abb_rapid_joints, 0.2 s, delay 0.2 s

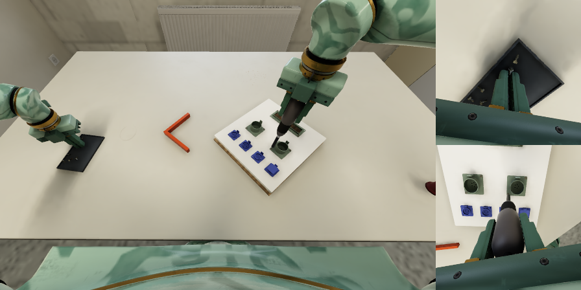R joints 117 46 -100 116 -112 105 -109, 452 -187 211, 0 0 -100, -57 -82 0, 34. L joints 101 69 -118 78 -104 73 9, 486 517 15, 0 1 -100, 36 -93 0, 4. Torso joints 252. Base. Head 0 58. Camera 172 0 512, 53 0 -85, 0 -100 0
T_ROB_R: MoveAbsJ [117.3,45.8,-99.6,116.0,-112.3,105.0,-109.1], vmax, fine, tool0;
T_ROB_R: g_MoveTo 34.2;
T_ROB_L: MoveAbsJ [101.1,68.8,-118.2,78.3,-104.4,72.9,8.8], vmax, fine, tool0;
T_ROB_L: g_MoveTo 4.2;
Set_torso [252.2];
Set_base [0.0,0.0,0.0];
Set_head [0.0,58.0];

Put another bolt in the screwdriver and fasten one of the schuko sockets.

T_ROB_R: MoveAbsJ [117.4,45.7,-99.6,115.8,-112.2,105.1,-109.2], vmax, fine, tool0;
T_ROB_R: g_MoveTo 0.0;
T_ROB_L: MoveAbsJ [100.5,67.9,-118.0,76.7,-103.5,72.9,8.0], vmax, fine, tool0;
T_ROB_L: g_MoveTo 7.1;
Set_base [0.1,0.1,0.0];
